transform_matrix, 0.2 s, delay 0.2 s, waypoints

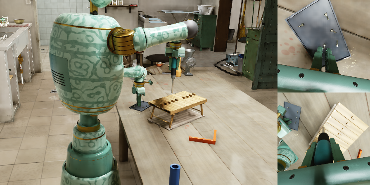R 512 -141 1046, 0 1 -100, 71 -71 0, 31. L 409 46 784, 0 0 -100, -43 -90 0, 9. Base. Camera -816 -1275 1507, 64 69 -34, 74 -67 2
right matrix: 0.706 0.708 0.002 0.512 0.708 -0.706 0.006 -0.141 0.006 -0.003 -1.000 1.046; gripper: 0.031
left matrix: 0.905 -0.426 0.000 0.409 -0.426 -0.905 0.004 0.046 -0.002 -0.003 -1.000 0.784; gripper: 0.009
base: 0.000 0.000 0.000

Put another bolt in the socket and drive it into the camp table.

right matrix: 0.716 0.698 0.005 0.511 0.698 -0.716 0.006 -0.141 0.008 -0.001 -1.000 1.043; gripper: 0.000
left matrix: 0.901 -0.434 0.001 0.409 -0.434 -0.901 0.002 0.046 0.000 -0.003 -1.000 0.784; gripper: 0.008
